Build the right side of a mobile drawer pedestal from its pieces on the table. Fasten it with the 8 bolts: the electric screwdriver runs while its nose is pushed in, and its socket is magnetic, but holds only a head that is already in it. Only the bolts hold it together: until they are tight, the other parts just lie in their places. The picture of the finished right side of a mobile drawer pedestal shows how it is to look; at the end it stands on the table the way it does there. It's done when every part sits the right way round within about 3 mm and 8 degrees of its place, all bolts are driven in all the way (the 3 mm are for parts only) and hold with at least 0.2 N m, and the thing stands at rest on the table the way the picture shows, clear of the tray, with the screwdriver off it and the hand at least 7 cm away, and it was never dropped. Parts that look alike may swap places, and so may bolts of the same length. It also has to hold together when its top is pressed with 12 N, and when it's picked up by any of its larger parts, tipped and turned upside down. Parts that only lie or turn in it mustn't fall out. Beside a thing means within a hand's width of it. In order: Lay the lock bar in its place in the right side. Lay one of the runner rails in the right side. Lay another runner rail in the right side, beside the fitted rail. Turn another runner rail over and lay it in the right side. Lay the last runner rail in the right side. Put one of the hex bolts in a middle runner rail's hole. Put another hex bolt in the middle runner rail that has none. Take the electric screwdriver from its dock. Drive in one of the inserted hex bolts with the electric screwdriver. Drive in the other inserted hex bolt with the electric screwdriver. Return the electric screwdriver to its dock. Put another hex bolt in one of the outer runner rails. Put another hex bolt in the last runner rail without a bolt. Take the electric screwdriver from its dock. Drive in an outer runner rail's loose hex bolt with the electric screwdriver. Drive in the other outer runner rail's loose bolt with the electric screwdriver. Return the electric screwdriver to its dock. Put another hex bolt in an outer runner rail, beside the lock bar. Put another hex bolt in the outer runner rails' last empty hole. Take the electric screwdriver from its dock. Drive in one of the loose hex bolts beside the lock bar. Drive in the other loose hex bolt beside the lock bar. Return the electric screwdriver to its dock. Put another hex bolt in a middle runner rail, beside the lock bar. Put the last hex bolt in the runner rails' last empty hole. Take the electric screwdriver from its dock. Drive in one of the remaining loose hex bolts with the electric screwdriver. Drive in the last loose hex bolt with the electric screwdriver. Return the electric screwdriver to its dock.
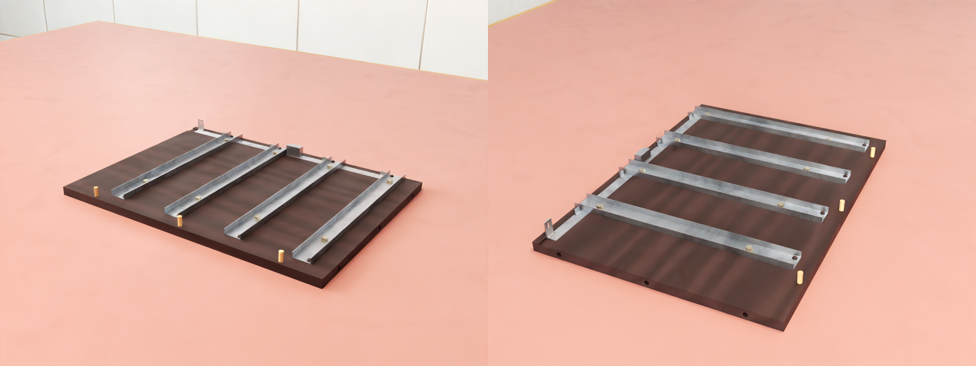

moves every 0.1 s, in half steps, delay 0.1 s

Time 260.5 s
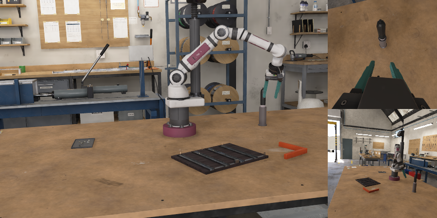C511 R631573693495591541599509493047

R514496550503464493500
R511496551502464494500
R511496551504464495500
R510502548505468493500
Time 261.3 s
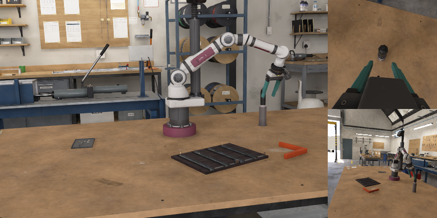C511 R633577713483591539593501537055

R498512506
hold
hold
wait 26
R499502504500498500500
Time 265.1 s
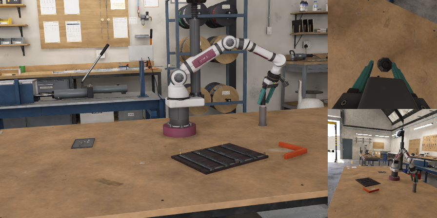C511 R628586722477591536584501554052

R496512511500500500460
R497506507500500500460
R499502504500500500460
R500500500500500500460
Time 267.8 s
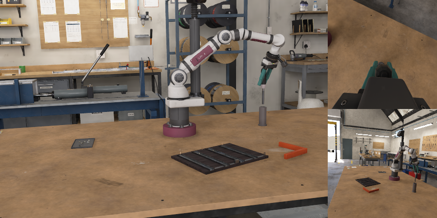C511 R627560724476590535584501555027

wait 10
R500498494500502500500
R499498478498506499500
R499498457496512500500
R497498428493520502500
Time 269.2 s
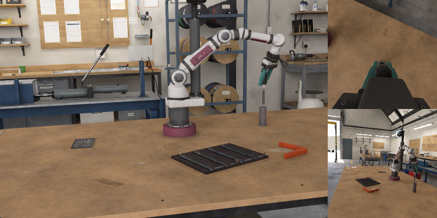C511 R627560719478591535586501550027

R492496407491524501500
R487496397490528498500
R483498396489530500500
R478500398491530501500
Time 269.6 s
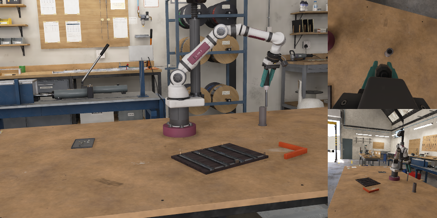C511 R626560700485593534594503534027

R475500401491530501500
R472500404492530499500
R469502405492530499500
R466504408492530499500
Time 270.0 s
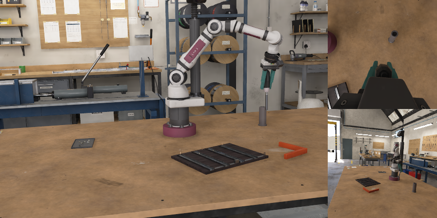C511 R621560679494595532599503511027

R462504411494530500500
R459504414494530500500
R457506416496530500500
R453506419496530499500
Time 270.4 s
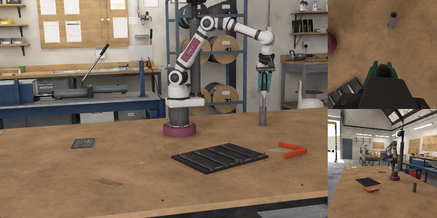C511 R613562659502596529599502487027

R452506422496530499500
R449508425496532499500
R445510429498530499500
R445510430499530497500
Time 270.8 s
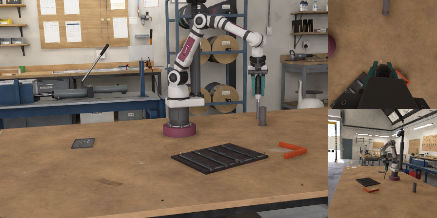C511 R603563642510596526593500464027

R443512434499532497500
R440512437501532498500
R439512439501530498500
R439514441501530498500
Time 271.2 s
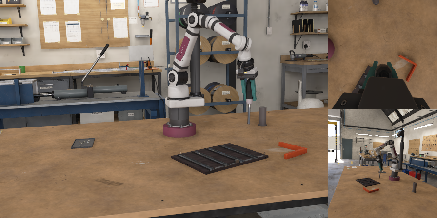C511 R590566627519595524582498443027

R435516446503530497500
R434516448503530497500
R433516450503530497500
R430518453503530497500
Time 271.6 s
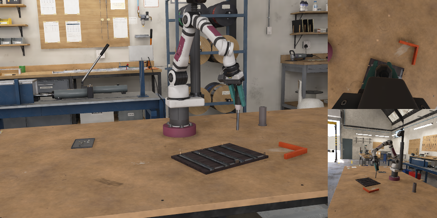C511 R575570613529594521565497424027

R429518456505530498500
R428520458506530496500
R428522463506530496500
R432524466506528496500
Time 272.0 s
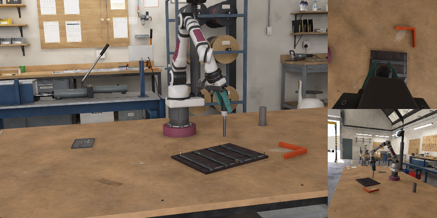C511 R561574605536592518548498413027

R442524472505522498500
R465526485504514500500
R487524495
R496512499
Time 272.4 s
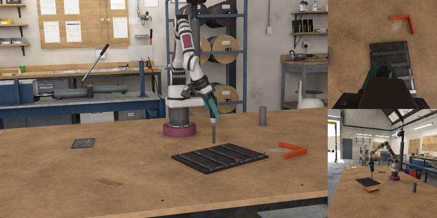C511 R551579600540590516536501407027

hold
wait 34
R500500500
R500504500
R500508500
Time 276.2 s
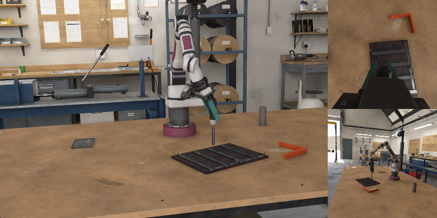C511 R551580600540590516536501407027

R498510499
R498512499
R500512500
R500510500
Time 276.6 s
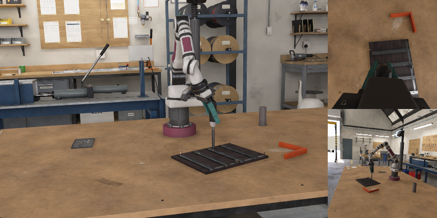C511 R551583599540590516536501407027

R500508500500498500500
R500506500
hold
R500500500
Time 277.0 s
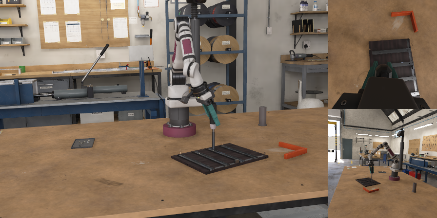C511 R551585600540590517537501407027

hold
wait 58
R500502500
R500504500
R500504500
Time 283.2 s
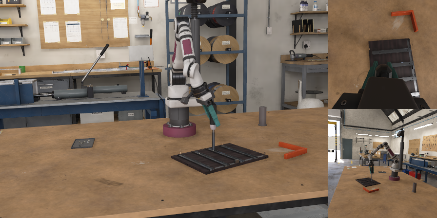C511 R551586600540590517536501407027

R500502500
R500502500
R500502500
R500504500
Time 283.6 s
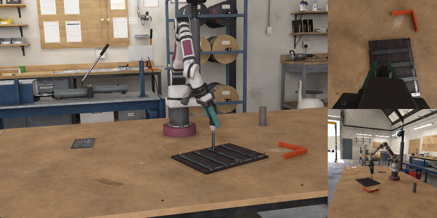C511 R551587599539590517536501407027

hold
R500504500
hold
R500504500
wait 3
R500506500
hold
R500506500
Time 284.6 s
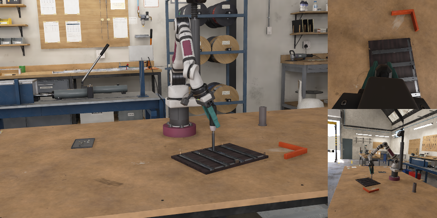C511 R551587599540590517536501407027

R500508500
hold
R502508501
hold
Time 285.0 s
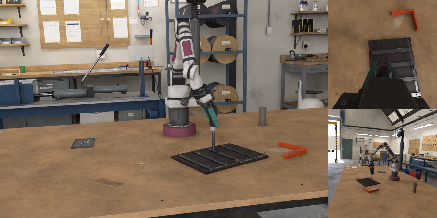C511 R551587599540590517536502407027

hold
hold
R500506500
hold
